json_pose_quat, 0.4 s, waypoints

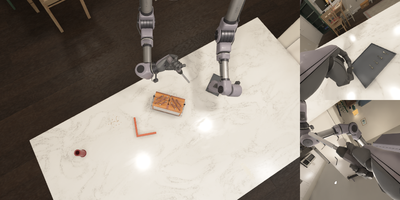R 372 -45 418, 55 70 45, -79 61 2, 0, tips 64 97 78, 20 32 76, 5 29 63, -10 28 59, -27 39 71. L 358 220 52, 2 8 -100, 69 72 8, 0, tips 16 -41 108, 21 -52 109, 5 -44 67, -12 -42 59, -27 -39 53. Base. Camera 820 -215 1358, -29 0 -96, 2 100 0
{"right": {"position": [0.372, -0.045, 0.418], "rotation": [0.762, -0.222, 0.472, 0.384], "gripper": 0.000, "thumb": [0.064, 0.097, 0.078], "index": [0.020, 0.032, 0.076], "middle": [0.005, 0.029, 0.063], "ring": [-0.010, 0.028, 0.059], "little": [-0.027, 0.039, 0.071]}, "left": {"position": [0.358, 0.220, 0.052], "rotation": [0.005, -0.373, -0.927, -0.043], "gripper": 0.000, "thumb": [0.016, -0.041, 0.108], "index": [0.021, -0.052, 0.109], "middle": [0.005, -0.044, 0.067], "ring": [-0.012, -0.042, 0.059], "little": [-0.027, -0.039, 0.053]}, "base": [0.000, 0.000, 0.000]}

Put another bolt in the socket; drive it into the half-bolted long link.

{"right": {"position": [0.373, -0.044, 0.418], "rotation": [0.761, -0.222, 0.474, 0.383], "thumb": [0.065, 0.095, 0.080], "index": [0.020, 0.033, 0.071], "middle": [0.005, 0.031, 0.059], "ring": [-0.010, 0.029, 0.056], "little": [-0.027, 0.040, 0.069]}, "left": {"position": [0.372, 0.188, 0.079], "rotation": [0.026, -0.142, -0.989, -0.038], "thumb": [0.017, -0.045, 0.106], "index": [0.021, -0.049, 0.107], "middle": [0.005, -0.044, 0.068], "ring": [-0.012, -0.041, 0.060], "little": [-0.027, -0.039, 0.055]}}
